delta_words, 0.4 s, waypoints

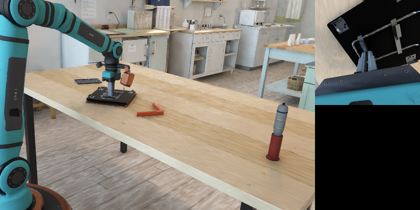R -204 490 1573, 0 100 1, 35 -1 94, 6. Base. Camera 1297, 2 32 95, 100 -7 0

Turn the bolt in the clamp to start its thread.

R left 1 near 2 tipnear 1 cw 16 close 2 B500500500
